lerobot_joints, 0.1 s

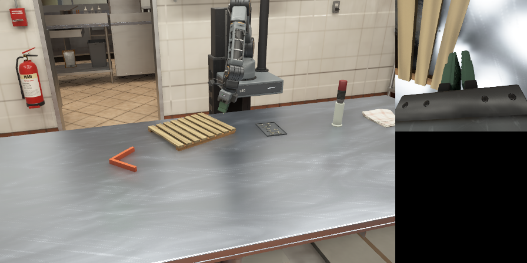R joints 27 35 115 -29 37 -53, 388 -227 80, -18 -23 -96, -77 64 -1, 6. Torso joints 496. Base. Camera 1879 -716 638, -89 22 -40, 25 97 -2
{"j1.pos": 26.8, "j2.pos": 35.2, "j3.pos": 115.3, "j4.pos": -29.1, "j5.pos": 37.0, "j6.pos": -52.7, "grip.pos": 6, "t1.pos": 496.0, "forward.pos": 0.0, "left.pos": 0.0, "turn_left.pos": 0.0}

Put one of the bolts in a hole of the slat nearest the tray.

{"j1.pos": 37.9, "j2.pos": 33.0, "j3.pos": 118.3, "j4.pos": -16.5, "j5.pos": 31.6, "j6.pos": -64.0, "grip.pos": 0, "t1.pos": 496.0, "forward.pos": -0.1, "left.pos": 0.0, "turn_left.pos": 0.0}
